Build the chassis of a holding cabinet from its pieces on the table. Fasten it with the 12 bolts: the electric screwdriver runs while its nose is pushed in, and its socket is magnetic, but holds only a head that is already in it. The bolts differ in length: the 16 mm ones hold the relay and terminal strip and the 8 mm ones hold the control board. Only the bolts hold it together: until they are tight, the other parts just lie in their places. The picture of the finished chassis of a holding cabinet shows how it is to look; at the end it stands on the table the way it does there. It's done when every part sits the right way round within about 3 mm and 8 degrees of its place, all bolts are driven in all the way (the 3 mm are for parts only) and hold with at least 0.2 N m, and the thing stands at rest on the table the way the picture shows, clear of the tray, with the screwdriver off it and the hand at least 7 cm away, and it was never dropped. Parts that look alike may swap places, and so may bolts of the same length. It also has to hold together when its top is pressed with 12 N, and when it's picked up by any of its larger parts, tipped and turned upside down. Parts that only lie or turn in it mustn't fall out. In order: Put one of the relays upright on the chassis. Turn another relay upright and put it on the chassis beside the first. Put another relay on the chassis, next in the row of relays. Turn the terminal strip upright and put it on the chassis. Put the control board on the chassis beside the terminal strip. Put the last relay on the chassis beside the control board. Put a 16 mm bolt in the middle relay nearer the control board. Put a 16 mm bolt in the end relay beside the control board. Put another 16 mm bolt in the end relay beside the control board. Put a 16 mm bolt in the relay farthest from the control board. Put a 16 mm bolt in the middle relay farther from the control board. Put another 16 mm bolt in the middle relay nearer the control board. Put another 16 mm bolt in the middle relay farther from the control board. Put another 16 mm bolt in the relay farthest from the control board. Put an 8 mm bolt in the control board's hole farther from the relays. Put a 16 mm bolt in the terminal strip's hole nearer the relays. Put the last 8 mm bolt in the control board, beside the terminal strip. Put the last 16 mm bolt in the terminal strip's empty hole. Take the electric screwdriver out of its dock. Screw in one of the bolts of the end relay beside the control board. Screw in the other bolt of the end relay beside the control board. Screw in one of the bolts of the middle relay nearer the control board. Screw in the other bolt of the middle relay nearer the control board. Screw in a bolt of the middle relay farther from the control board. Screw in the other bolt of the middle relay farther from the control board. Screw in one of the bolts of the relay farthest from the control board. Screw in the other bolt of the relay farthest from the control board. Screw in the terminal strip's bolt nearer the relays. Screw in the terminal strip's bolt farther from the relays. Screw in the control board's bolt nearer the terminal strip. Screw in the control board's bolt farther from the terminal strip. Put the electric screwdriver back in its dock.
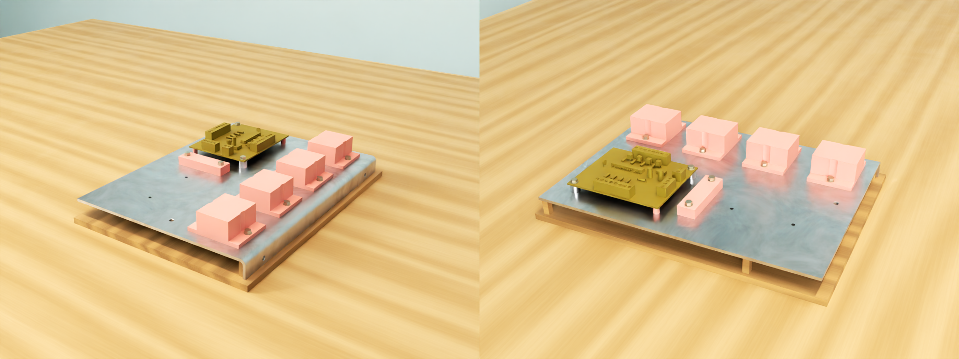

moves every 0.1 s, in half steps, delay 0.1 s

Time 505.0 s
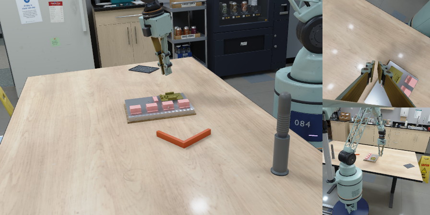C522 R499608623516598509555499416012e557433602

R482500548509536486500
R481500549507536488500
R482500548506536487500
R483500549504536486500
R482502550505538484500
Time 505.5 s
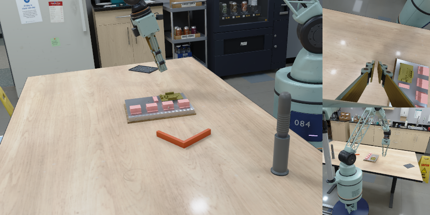C522 R494607636529595507525500403012e546441610

R482502550502538485500
R482502548501536487500
R482504550500536486500
R483504549500538486500
R482506550498538485500
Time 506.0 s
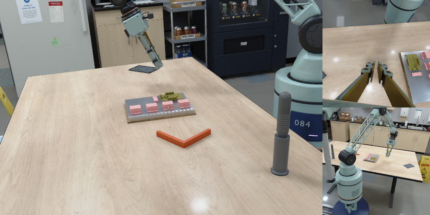C522 R489607648542591496491500400012e536453623

R485506550497538486500
R484508551495536485500
R486506552494536487503
R484508551494538487503
R486508552493538489503
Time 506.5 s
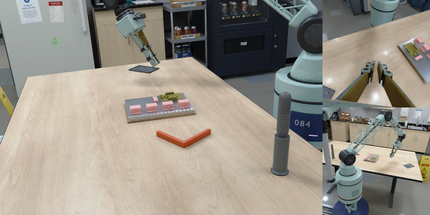C522 R485608661549584478459500409012e529467640

R485510554491538487495
R486510552490538489500
R487510551489538491500
R487510551489538491500
R487512554489538491500
